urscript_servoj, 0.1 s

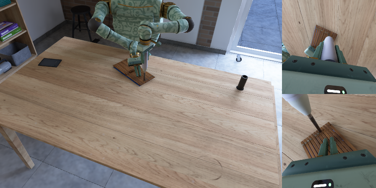R joints 106 0 -123 105 47 -77 -46, 523 89 30, 70 32 -64, 41 -91 0, 9. L joints 111 29 -87 89 136 -119 -18, 561 137 184, -1 0 -100, 88 -47 0, 36. Torso joints 209. Base. Camera 1688 298 948, -72 -12 -68, -17 99 1
servoj([1.8555, -0.0017, -2.1498, 1.8386, 0.8167, -1.3365, -0.8005]) # right
rq_move(235) # right
servoj([1.9304, 0.5122, -1.5170, 1.5483, 2.3698, -2.0731, -0.3190]) # left
rq_move(172) # left
set_torso([0.209])
set_base([0.000, 0.000, 0.0000])

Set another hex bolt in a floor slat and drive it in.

rq_move(234) # right
servoj([1.9257, 0.5135, -1.5170, 1.5525, 2.3621, -2.0690, -0.3190]) # left
rq_move(195) # left
